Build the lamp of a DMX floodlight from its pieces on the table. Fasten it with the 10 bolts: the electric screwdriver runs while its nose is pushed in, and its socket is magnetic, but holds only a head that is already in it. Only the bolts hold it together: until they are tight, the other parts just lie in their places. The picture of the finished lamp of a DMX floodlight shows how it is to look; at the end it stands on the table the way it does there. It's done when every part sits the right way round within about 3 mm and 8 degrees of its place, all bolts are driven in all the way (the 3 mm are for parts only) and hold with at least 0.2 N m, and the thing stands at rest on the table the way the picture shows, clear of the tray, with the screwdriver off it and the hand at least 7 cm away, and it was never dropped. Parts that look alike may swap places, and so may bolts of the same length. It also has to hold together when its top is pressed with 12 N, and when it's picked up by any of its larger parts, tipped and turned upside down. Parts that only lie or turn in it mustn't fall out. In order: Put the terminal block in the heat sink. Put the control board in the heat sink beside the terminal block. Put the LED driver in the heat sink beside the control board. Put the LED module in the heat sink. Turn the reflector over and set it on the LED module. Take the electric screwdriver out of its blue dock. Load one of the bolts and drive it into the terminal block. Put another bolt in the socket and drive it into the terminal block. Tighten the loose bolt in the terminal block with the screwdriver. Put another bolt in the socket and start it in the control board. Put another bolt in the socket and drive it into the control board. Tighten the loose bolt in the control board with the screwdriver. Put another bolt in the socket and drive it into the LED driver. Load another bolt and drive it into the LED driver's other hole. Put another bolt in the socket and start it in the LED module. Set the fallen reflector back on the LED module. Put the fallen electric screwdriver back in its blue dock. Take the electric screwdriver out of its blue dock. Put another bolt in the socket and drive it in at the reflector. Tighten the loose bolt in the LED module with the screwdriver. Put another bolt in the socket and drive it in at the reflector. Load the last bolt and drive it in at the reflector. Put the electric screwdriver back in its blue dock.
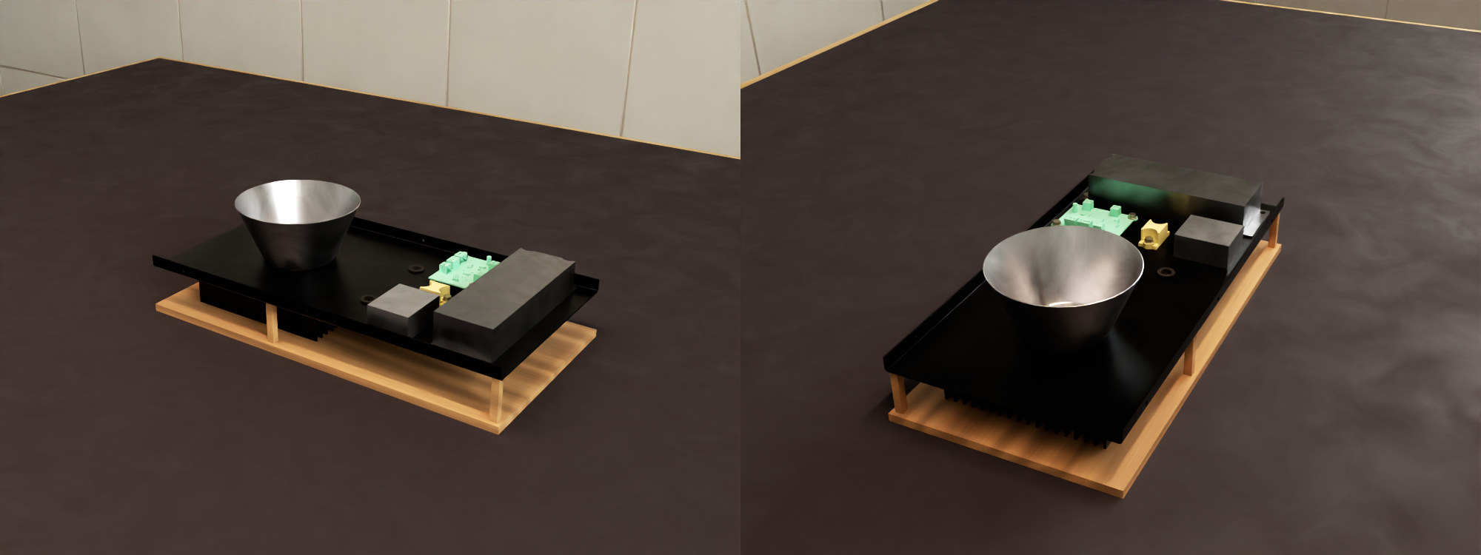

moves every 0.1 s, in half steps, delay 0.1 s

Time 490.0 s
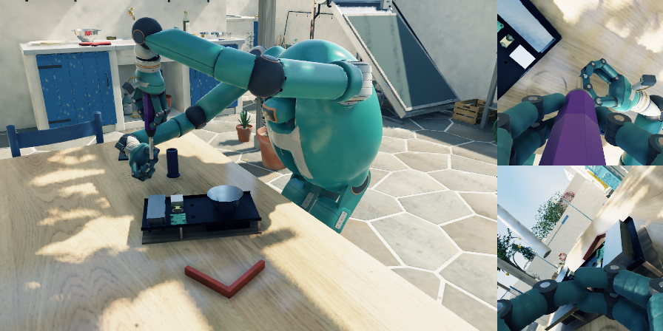C523 R428619522553500415447578467000t500495629i512504630m488504630e449610625 L433578511489597523418478552023t500519645i512479646m488480646e509542477

hold
hold
hold
hold
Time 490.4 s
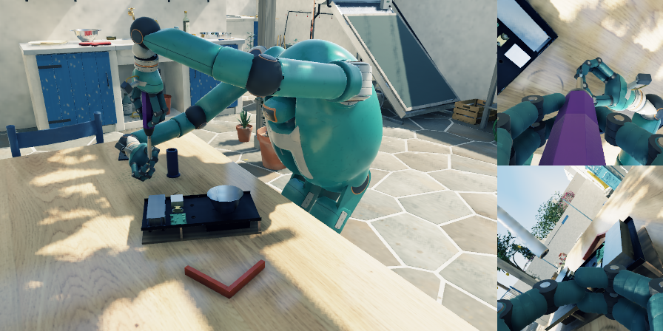C523 R428619521553500415447578467000t500495629i512504630m488504630e449610625 L432577512489596524418477552023t500519645i512479646m488480646e508542479

hold
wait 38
L502498501499504502500
L501500503498510503500
L501504506498518506500
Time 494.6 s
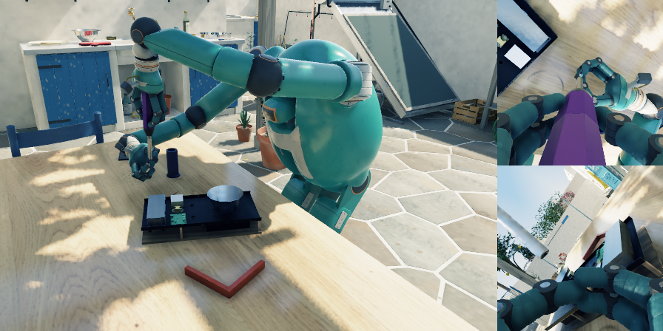C523 R428619521553500415447578467000t500495629i512504630m488504630e449610625 L432577512488596524419477554023t500519645i512479646m488480646e508542479

L502508508498524506500
L501506506497522505500
L502504504497518505500
hold
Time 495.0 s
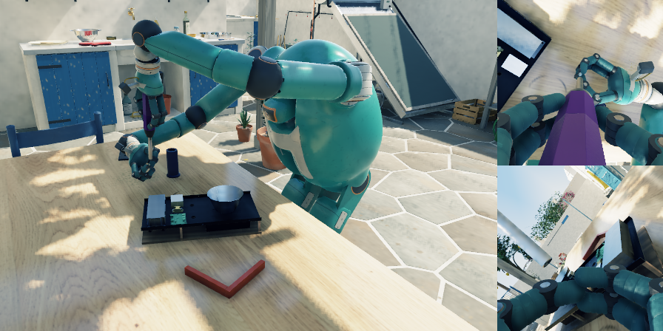C523 R428619521553500415447578467000t500495629i512504630m488504630e449610625 L432579513488596524429475566023t500519645i512479646m488480646e508543479

hold
L500498500
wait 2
L502498501500502500500
hold
